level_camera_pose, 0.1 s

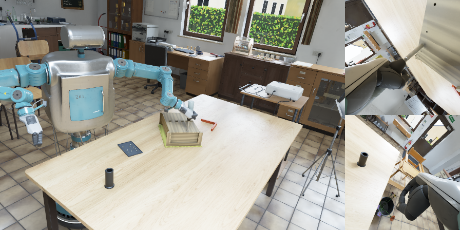R -523 623 955, 1 100 0, 62 0 -78, 0, tips 18 40 105, 19 51 108, 7 44 66. L 212 634 1477, 72 29 63, -56 -29 77, 0, tips 36 -65 103, 19 -35 74, 5 -35 73. Base. Camera 841, 4 40 91, 100 -10 0
R369656489501600500562500422000t500500500i500500500m500500500 L553659619572529563444471577000t500500500i500500500m500500500 B500500500

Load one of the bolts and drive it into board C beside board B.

Rt500501500i500498499 L553659619572528564444470577000t498492494i502492477m502493477
